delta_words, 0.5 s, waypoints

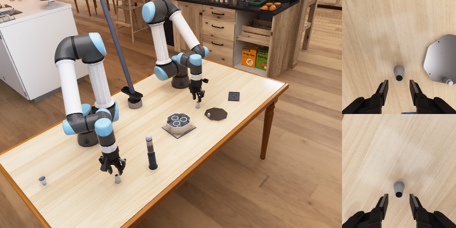R -355 1015 983, 0 100 -1, -97 0 24, 45. L 96 1014 1604, 0 100 -2, 60 -1 -80, 45. Camera 1093, -4 58 82, 100 8 0

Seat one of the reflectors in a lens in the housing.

R right 0 L right 1 down 3 away 1 tipaway 0 close 7
